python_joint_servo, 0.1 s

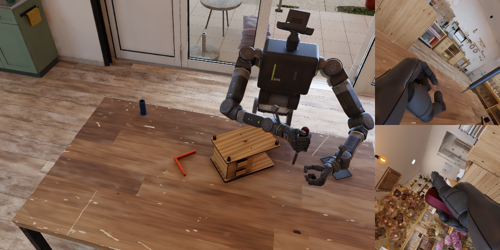R joints 61 8 -49 79 21 -7 121, 618 131 1192, 7 96 28, 99 -10 11, 0, tips 66 96 77, 21 33 81, 5 28 67, -11 26 61, -27 36 71. L joints 42 39 -44 79 131 -20 8, 620 134 960, 16 -98 -8, -99 -16 -1, 5, tips 17 -33 106, 18 -62 108, 7 -43 74, -10 -40 66, -21 -40 59. Torso joints 284. Base. Camera 1574 -127 2065, -70 -20 -69, -27 96 -1
right.servo_j([1.072, 0.133, -0.857, 1.378, 0.370, -0.130, 2.117])
right.gripper.move(0.000)
right.move_thumb(0.066, 0.096, 0.077)
right.move_index(0.021, 0.033, 0.081)
right.move_middle(0.005, 0.028, 0.067)
right.move_ring(-0.011, 0.026, 0.061)
right.move_little(-0.027, 0.036, 0.071)
left.servo_j([0.741, 0.685, -0.768, 1.387, 2.288, -0.347, 0.133])
left.gripper.move(0.005)
left.move_thumb(0.017, -0.033, 0.106)
left.move_index(0.018, -0.062, 0.108)
left.move_middle(0.007, -0.043, 0.074)
left.move_ring(-0.010, -0.040, 0.066)
left.move_little(-0.021, -0.040, 0.059)
torso.move(0.284)
base.move(0.000, 0.000, 0.000)

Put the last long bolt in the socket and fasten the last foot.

right.servo_j([1.148, 0.244, -0.875, 1.449, 0.459, -0.174, 2.153])
right.move_thumb(0.064, 0.095, 0.080)
right.move_index(0.021, 0.033, 0.075)
right.move_middle(0.005, 0.029, 0.060)
right.move_ring(-0.011, 0.028, 0.056)
right.move_little(-0.027, 0.037, 0.067)
left.servo_j([0.929, 0.695, -0.968, 1.354, 2.184, -0.386, 0.270])
left.move_ring(-0.010, -0.040, 0.065)
